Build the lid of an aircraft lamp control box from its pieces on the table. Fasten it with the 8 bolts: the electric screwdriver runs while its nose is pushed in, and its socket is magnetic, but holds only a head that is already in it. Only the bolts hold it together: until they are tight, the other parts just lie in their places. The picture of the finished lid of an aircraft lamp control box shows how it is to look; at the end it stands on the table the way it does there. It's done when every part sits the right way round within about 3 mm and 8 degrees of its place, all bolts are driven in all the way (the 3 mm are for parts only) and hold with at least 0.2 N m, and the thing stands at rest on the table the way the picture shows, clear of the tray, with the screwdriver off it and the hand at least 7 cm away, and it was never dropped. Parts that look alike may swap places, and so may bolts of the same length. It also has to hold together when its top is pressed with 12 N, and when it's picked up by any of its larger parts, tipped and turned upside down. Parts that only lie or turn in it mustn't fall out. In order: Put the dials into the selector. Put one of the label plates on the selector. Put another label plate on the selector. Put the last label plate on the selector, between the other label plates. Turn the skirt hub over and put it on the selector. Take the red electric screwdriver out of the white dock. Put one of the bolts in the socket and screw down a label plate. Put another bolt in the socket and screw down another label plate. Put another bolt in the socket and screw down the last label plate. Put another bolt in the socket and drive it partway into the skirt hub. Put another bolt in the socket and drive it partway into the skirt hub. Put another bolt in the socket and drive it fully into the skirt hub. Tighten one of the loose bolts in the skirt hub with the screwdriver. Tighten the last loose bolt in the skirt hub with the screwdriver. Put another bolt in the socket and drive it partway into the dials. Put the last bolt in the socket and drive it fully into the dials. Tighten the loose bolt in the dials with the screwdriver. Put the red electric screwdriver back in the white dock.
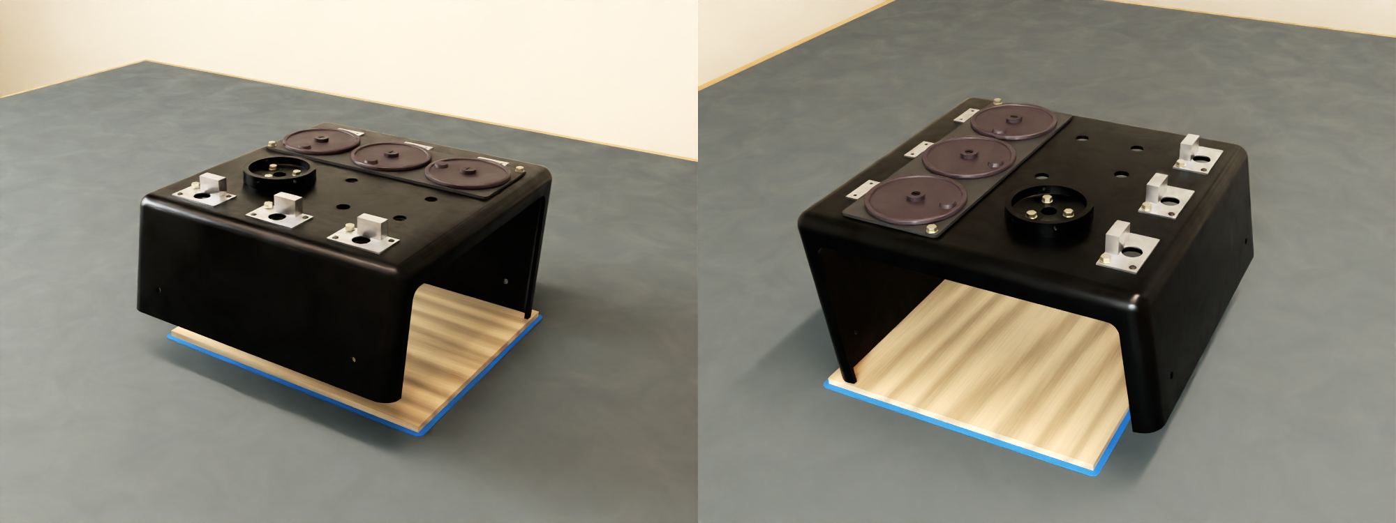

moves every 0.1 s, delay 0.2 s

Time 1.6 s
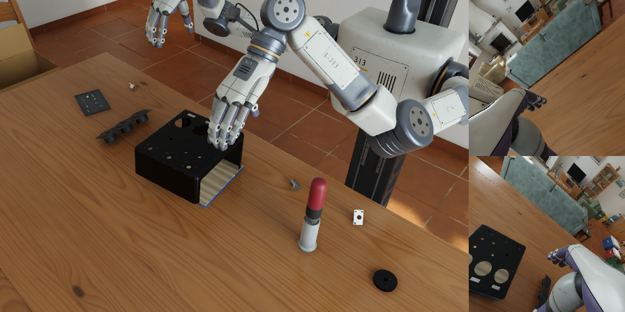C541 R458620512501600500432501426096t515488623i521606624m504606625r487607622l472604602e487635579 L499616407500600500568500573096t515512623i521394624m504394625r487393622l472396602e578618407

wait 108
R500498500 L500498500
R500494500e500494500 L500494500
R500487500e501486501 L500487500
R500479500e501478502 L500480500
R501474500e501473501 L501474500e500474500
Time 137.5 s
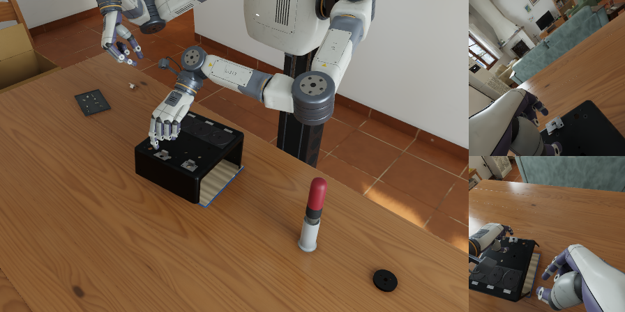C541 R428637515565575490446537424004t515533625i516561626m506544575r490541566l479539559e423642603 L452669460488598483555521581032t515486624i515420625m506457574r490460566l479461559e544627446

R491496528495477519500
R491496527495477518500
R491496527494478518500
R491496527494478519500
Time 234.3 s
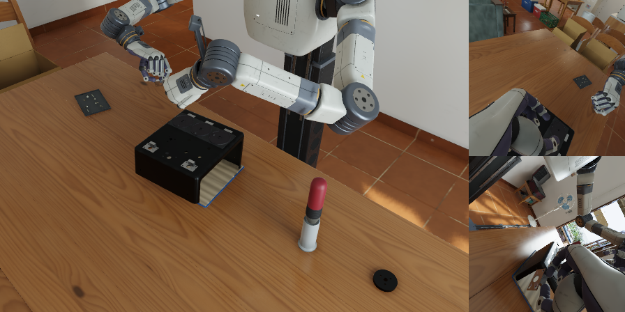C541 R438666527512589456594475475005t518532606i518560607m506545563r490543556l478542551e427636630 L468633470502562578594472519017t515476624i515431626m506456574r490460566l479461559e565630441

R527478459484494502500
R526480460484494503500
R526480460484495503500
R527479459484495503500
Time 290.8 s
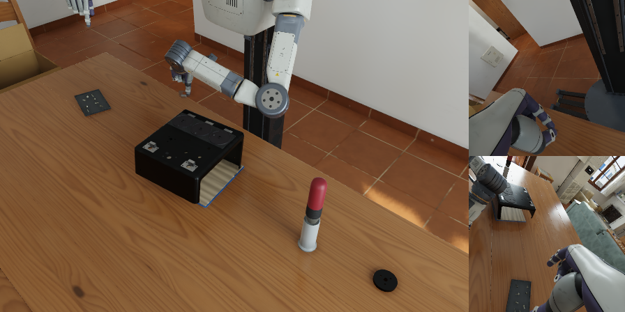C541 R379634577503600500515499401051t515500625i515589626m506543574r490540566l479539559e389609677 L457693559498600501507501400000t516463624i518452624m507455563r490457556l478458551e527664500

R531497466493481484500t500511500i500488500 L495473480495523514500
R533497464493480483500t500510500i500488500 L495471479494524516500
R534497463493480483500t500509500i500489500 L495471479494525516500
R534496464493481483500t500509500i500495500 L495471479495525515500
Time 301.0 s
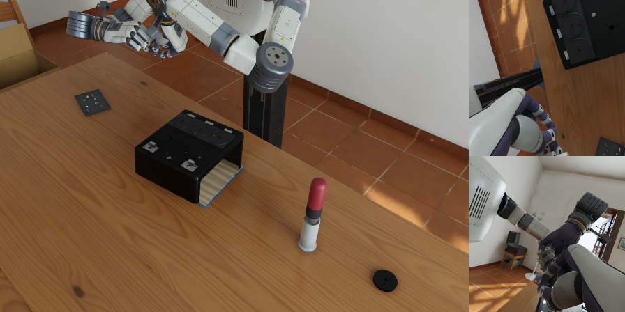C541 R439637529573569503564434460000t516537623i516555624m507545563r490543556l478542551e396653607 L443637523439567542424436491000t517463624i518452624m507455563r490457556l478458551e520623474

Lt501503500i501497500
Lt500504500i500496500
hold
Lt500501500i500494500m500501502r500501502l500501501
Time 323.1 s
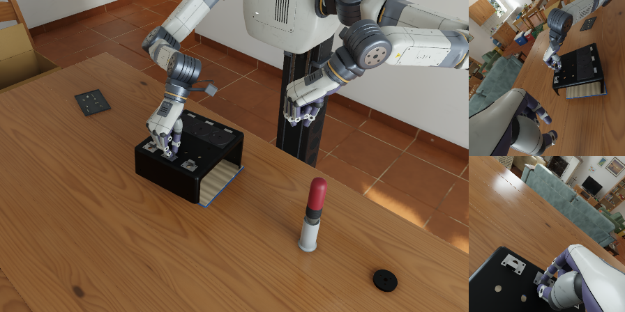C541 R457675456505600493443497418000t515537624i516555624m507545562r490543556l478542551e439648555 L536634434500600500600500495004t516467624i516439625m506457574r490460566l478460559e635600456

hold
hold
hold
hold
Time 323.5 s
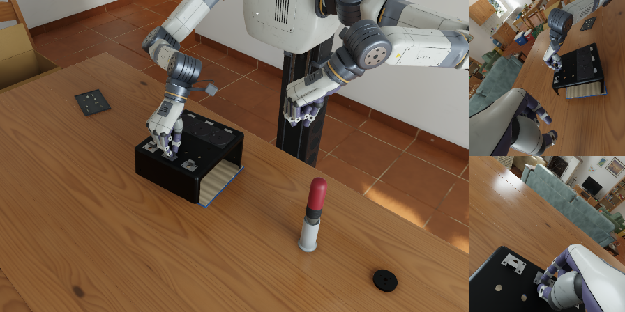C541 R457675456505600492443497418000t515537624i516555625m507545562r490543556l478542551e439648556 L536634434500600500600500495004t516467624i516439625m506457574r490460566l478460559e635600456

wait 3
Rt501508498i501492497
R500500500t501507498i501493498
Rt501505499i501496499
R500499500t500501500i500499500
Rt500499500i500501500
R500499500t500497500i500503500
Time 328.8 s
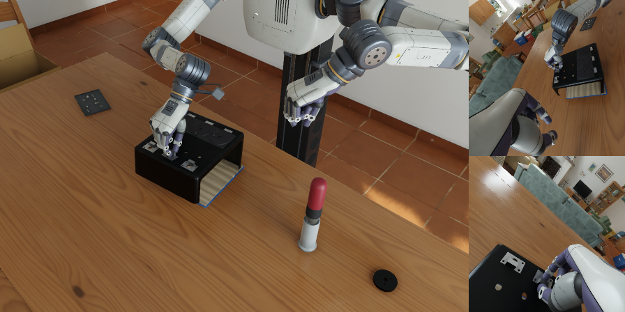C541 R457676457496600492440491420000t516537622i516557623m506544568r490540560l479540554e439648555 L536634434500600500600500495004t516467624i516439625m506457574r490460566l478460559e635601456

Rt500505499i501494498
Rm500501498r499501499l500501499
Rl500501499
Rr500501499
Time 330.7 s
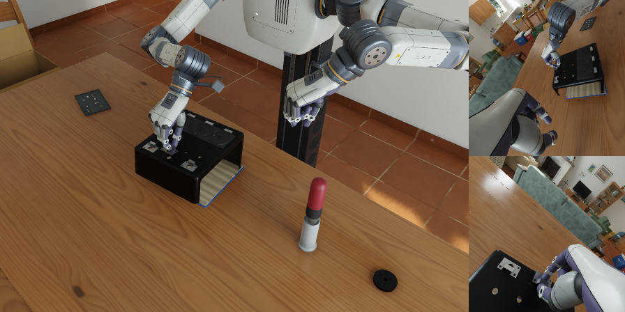C541 R457669457496600491441491420000t516537623i517556624m506545563r490543556l478542551e439646553 L536634434500600500600500495004t516467624i516439625m506457574r490460566l478460559e635601456

hold
hold
hold
Rt501507498
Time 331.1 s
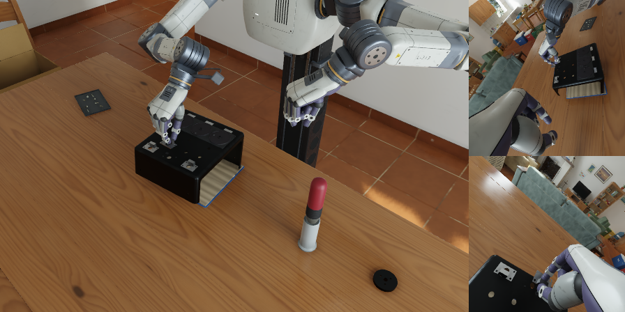C541 R457665457496600492441491420000t516537623i517556624m506545563r490543556l478542551e437643552 L536634434500600500600500495004t516467624i516439625m506457574r490460566l478460559e635601456

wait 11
Ri501492497
hold
hold
hold
hold
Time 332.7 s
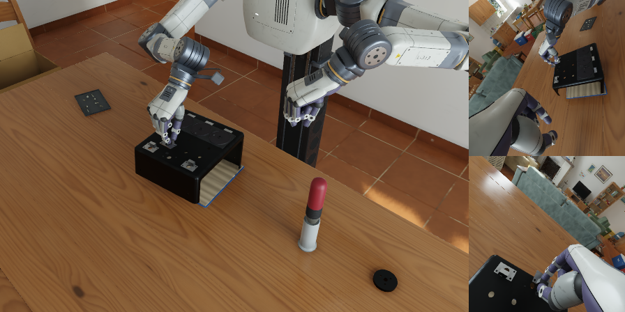C541 R457665457496600492441491420000t516538623i516556624m506545563r490543556l478542551e437643552 L536634434500600500600500495004t516467624i516439625m506457574r490460566l478460559e635601456

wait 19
R500501500
R499503500501499499500
R499507500503498497500
R498512499504497496500
R499515498504497495500
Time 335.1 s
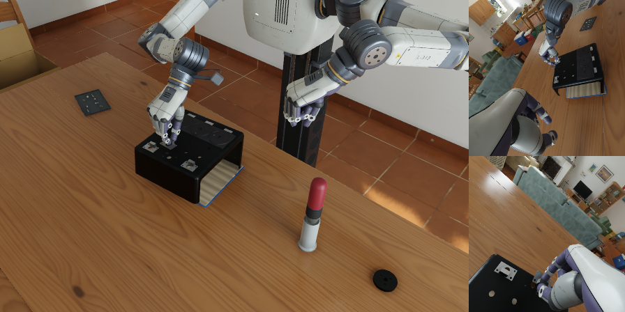C541 R457666457497600493441492419000t516537623i516556624m506545563r490543556l478542551e437644552 L536634434500600500600500495004t516467624i516439625m506457574r490460566l478460559e635601456

R498516498504497496500
R499513499503498497500
R499509500
R500506500
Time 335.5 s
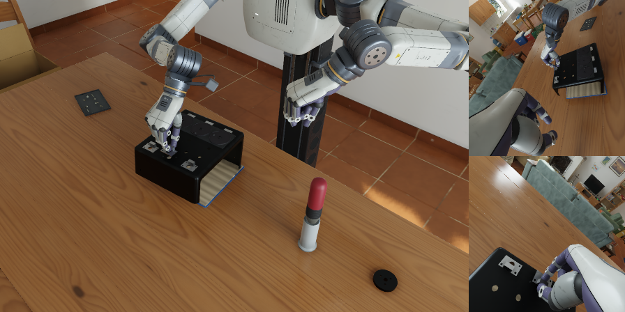C541 R456671456503600499444500417000t516537623i516556624m506545563r490543556l478542551e438645552 L536634434500600500600500495004t516467624i516439625m506457574r490460566l478460559e635601456

R500504500
R500502500
R500501500
hold
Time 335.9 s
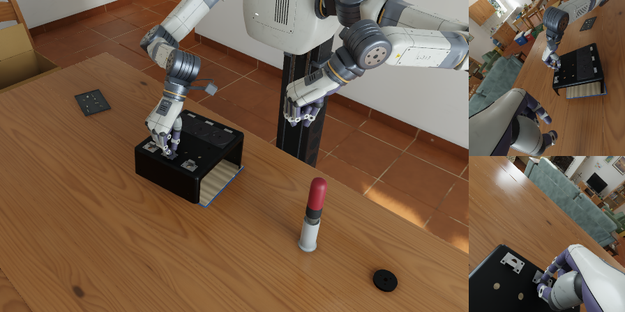C541 R456674456504600499445501417000t516537623i516556624m506545563r490543556l478542551e438646553 L536634434500600500600500495004t516467624i516439625m506457574r490460566l478460559e635601456

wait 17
R500501499500499500500
R500502499501498500500
R500503500
R500502500
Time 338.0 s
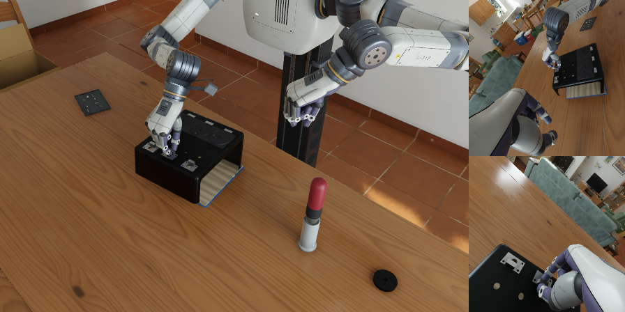C541 R456674456504600499445501417000t516537623i516556624m506545563r490543556l478542551e438646553 L536634434500600500600500495004t516467624i516439625m506457574r490460566l478460559e635601456

R500502500
R500502500
hold
R500501500
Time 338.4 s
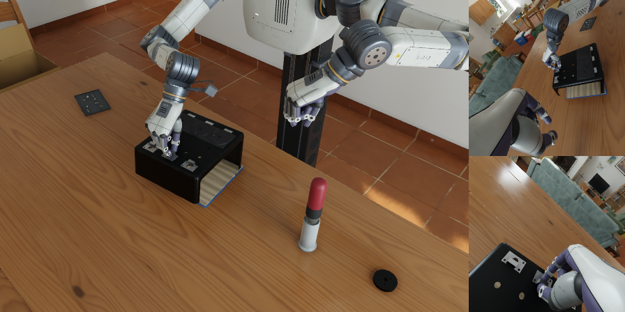C541 R456675456504600500446502416000t516537623i516556624m506545563r490543556l478542551e438646553 L536634434500600500600500495004t516467624i516439625m506457574r490460566l478460559e635601456

R501501500t500507498
R501501501
R500501502
R498501502
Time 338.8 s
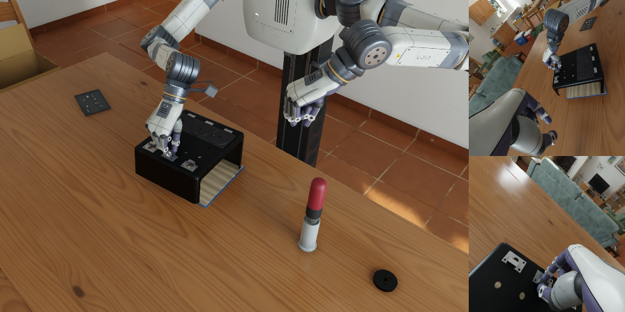C541 R456675456504600500446502416000t516537623i516556624m506545563r490543556l478542551e439646553 L536634434500600500600500495004t516467624i516439625m506457574r490460566l478460559e635601456

R498501500
R498501499
R498501498i501493498
R500501497
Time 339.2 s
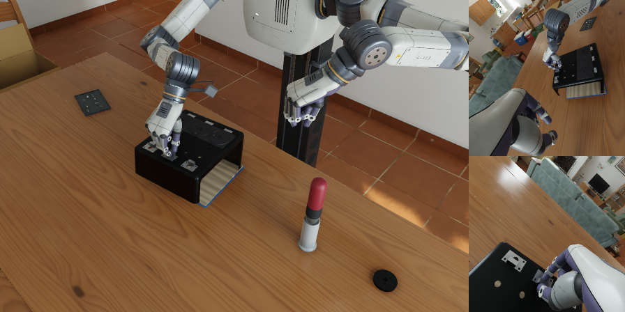C541 R456675456504600500446502416000t516537623i516556624m506545563r490543556l478542551e438646553 L536634434500600500600500495004t516467624i516439625m506457574r490460566l478460559e635601456

R501501497
R502501499
R502501501t501508498
R502501503i501493498
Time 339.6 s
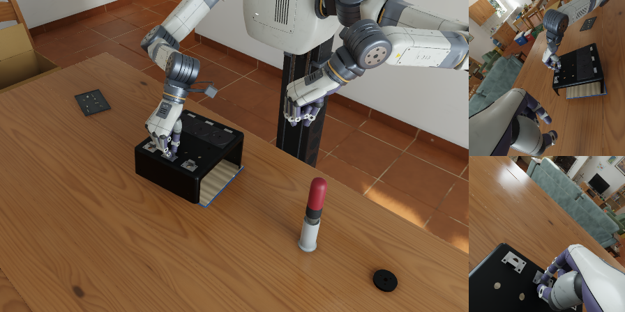C541 R456675456504600500446502416000t516537623i516555624m506545563r490543556l478542551e439646552 L536634434500600500600500495004t516467624i516439625m506457574r490460566l478460559e635601456

R500501503
R498501503
R497501501i501491497
R497501499
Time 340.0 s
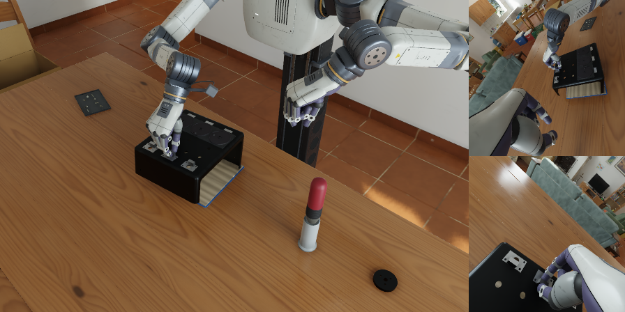C541 R457675456504600500446502416000t516538623i516556625m506545563r490543556l478542551e438646553 L536634434500600500600500495004t516467624i516439625m506457574r490460566l478460559e635601456

R498501497
R499501497t500508497
R501501498t500509497i501493498
R502501499
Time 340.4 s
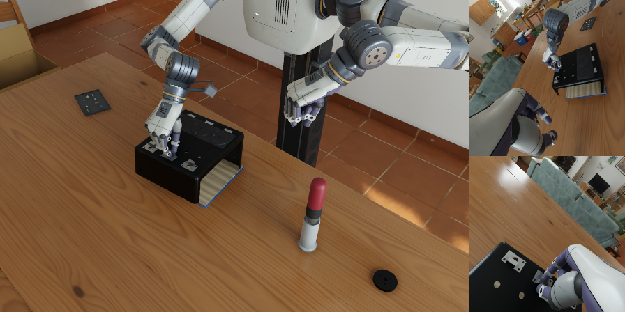C541 R456675456504600500446502416000t516537624i516555624m506545563r490543556l478542551e438646553 L536634434500600500600500495004t516467624i516439625m506457574r490460566l478460559e635601456

R502501500t501509497
R501501501t501510497i501492497
R500501501
hold
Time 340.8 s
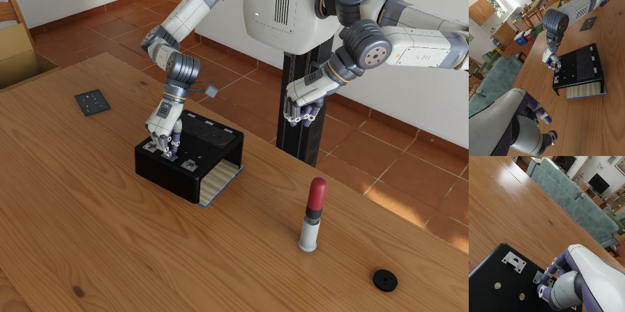C541 R456675456504600500446502416000t516537624i516555625m506545563r490543556l478542551e439646552 L536634434500600500600500495004t516467624i516439625m506457574r490460566l478460559e635601456

R499501500i501491497
hold
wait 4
Rt501508498i501493498
R500500500t501506498i501494498
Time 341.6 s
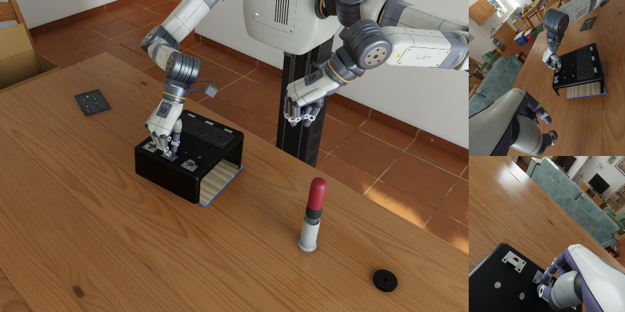C541 R456675456504600500446502416000t516537624i516555625m506545563r490543556l478542551e439646553 L536634434500600500600500495004t516467624i516439625m506457574r490460566l478460559e635601456

R500499500t501504499i501497499
R500499500t500501500i500499500
R500499500t500499500i500501500
R500499500t500497500i499503500
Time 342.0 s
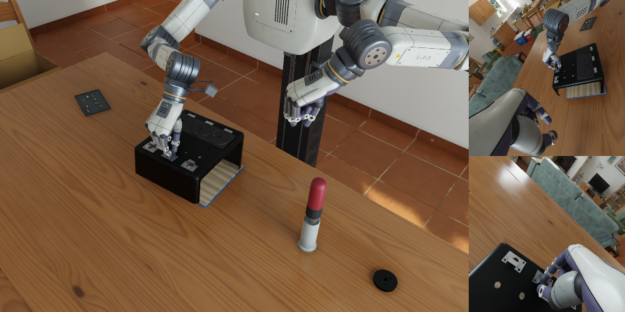C541 R456675456504600500446502416000t516537624i516556625m506545563r490543556l478542551e439646553 L536634434500600500600500495004t516467624i516439625m506457574r490460566l478460559e635601456

Rt500495500i499505500
Ri499504500
Ri500504500m500500502r500500503l500500502
Rt500498500i500503500m500499507r500499504l500499503
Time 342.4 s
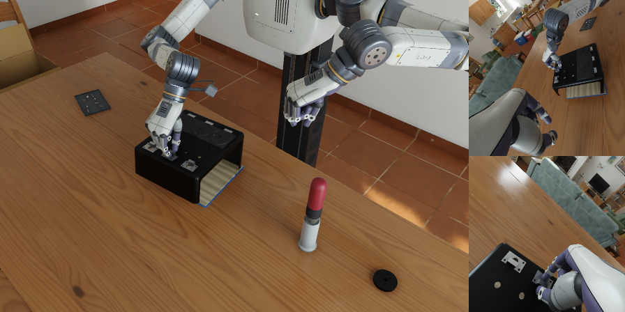C541 R456675456504600500446502416004t516533624i516560625m506545563r490543556l478542551e439646553 L536634434500600500600500495004t516467624i516439625m506457574r490460566l478460559e635601456

Rt499498500m500500505r500498507l501498506
Rm500500503
R500499500m500498504r500500504l500500503
R500496500m500498504r500500502l500500502e497495499
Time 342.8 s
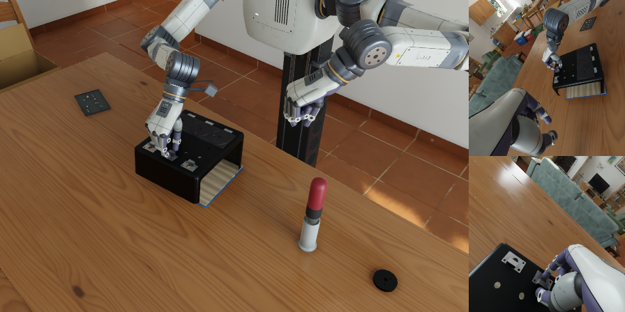C541 R456675456504600500446502416009t515530624i516564625m506544568r490541561l479540555e439646553 L536634434500600500600500495004t516467624i516439625m506457574r490460566l478460559e635601456

R500492500m500499504r500500502l500500502
R499488500l500499502
R500486500t500489500i499511500r500500502
R500485500t500485500i499516500m500501501r500499501
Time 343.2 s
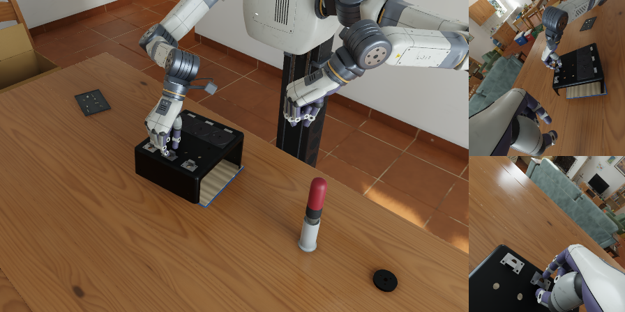C541 R456673456504600500446502416008t515530624i516564625m507542572r490541565l479540558e438644552 L536634434500600500600500495004t516467624i516439625m506457574r490460566l478460559e635601456

R500487500m500501501
Rt500493500
hold
hold
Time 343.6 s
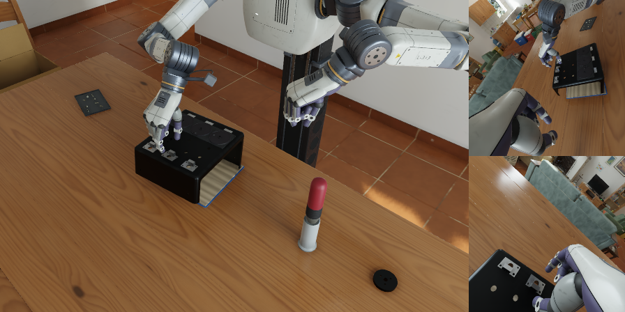C541 R456667456504600500446502416030t515516624i515579625m507543574r490540566l478539559e437642551 L536634434500600500600500495004t516467624i516439625m506457574r490460566l478460559e635601456

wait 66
Li500499500
Lt499507502i500491502m499499506
Lt499522503i500479503m499495525
Lt500533502i503470502m498471545
Lt501534498i505466497m498449542
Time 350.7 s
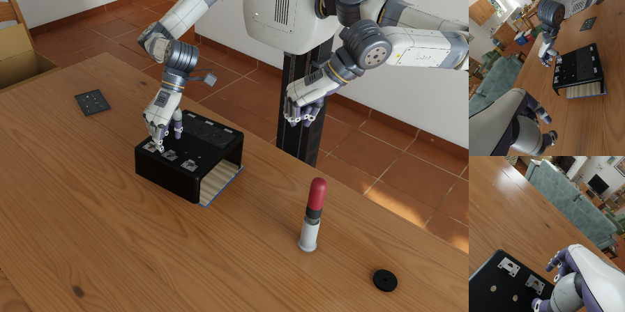C541 R456667456504600500446502416032t515514624i515580625m507543574r490540566l478539559e437642551 L536634434500600500600500495006t515468624i516437626m506457575r490460566l478460559e635601456

Lt500526496i506476496m499449526
Li506487496m503468506
Lm503482500
hold
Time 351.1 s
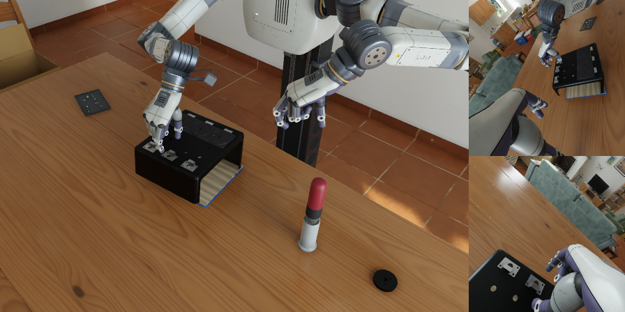C541 R456667456504600500446502416032t515514624i515580625m507543574r490540566l478539559e437642551 L536634434500600500600500495085t515506625i520400626m504411626r490460566l478460559e635601456

hold
Li500496499
hold
hold
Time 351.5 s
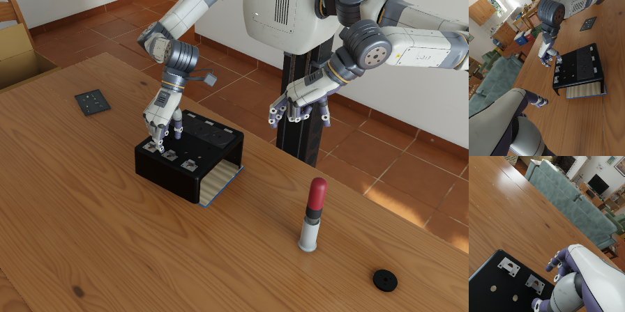C541 R456667456504600500446502416032t515514624i515580625m507543574r490540566l478539559e437642551 L536634434500600500600500495096t515512623i524398626m507394626r490460566l478460559e635601456

hold
hold
Lt500489502i500508501m500506500
L503498497500497500500t500483502i500514501m500512500
L507496493500493500500i500514501
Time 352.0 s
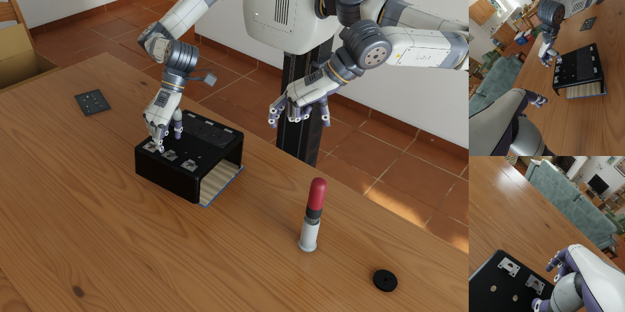C541 R456667456504600500446502416032t515514624i515580625m507543574r490540566l478539559e437642551 L536634434500600500600500495096t515512623i524394624m507394626r490460566l478460559e635601456

L514492486500487500500t500489500i500511500m500511500
L520489479500481500500t500490500i500511500m500511500
L525487473500475500500t500489500i500511500m500512500
L528486470500471500500t500496500i500510500m500512500
